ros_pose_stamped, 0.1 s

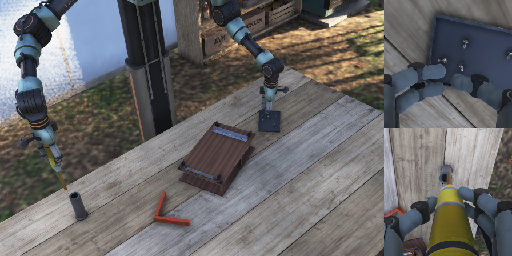R 368 -678 1055, 1 0 -100, -99 -15 -1, 23, tips 0 -20 145, 12 19 146, -12 22 146. L 423 266 788, -10 -2 -99, 77 -64 -6, 6, tips 0 12 129, 12 -11 131, -12 -11 131. Base. Camera 1531 -920 2012, -64 44 -63, 62 78 -8
right_pose: {position: {x: 0.3680, y: -0.6782, z: 1.0555}, orientation: {x: -0.758, y: 0.653, z: -0.002, w: 0.004}}
right_gripper: {position: 0.0232}
right_thumb: {thumb_x: 0.0000, thumb_y: -0.0197, thumb_z: 0.1445}
right_index: {index_x: 0.0115, index_y: 0.0194, index_z: 0.1460}
right_middle: {middle_x: -0.0115, middle_y: 0.0218, middle_z: 0.1464}
left_pose: {position: {x: 0.4229, y: 0.2660, z: 0.7879}, orientation: {x: -0.903, y: -0.427, z: 0.050, w: 0.012}}
left_gripper: {position: 0.0056}
left_thumb: {thumb_x: 0.0000, thumb_y: 0.0118, thumb_z: 0.1293}
left_index: {index_x: 0.0115, index_y: -0.0108, index_z: 0.1306}
left_middle: {middle_x: -0.0115, middle_y: -0.0112, middle_z: 0.1307}
base: {forward: 0.0000, left: 0.0000, turn_left: 0.000}

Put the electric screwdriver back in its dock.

right_pose: {position: {x: 0.3694, y: -0.6743, z: 1.0513}, orientation: {x: -0.758, y: 0.653, z: -0.002, w: 0.004}}
right_gripper: {position: 0.0088}
right_thumb: {thumb_x: 0.0000, thumb_y: 0.0051, thumb_z: 0.1328}
right_index: {index_x: 0.0115, index_y: -0.0001, index_z: 0.1380}
right_middle: {middle_x: -0.0115, middle_y: 0.0007, middle_z: 0.1385}
left_pose: {position: {x: 0.4229, y: 0.2661, z: 0.7878}, orientation: {x: -0.903, y: -0.427, z: 0.051, w: 0.012}}
left_gripper: {position: 0.0058}
left_thumb: {thumb_x: 0.0000, thumb_y: 0.0119, thumb_z: 0.1293}
left_index: {index_x: 0.0115, index_y: -0.0109, index_z: 0.1305}
left_middle: {middle_x: -0.0115, middle_y: -0.0113, middle_z: 0.1306}
base: {forward: -0.0002, left: 0.0001, turn_left: 0.000}
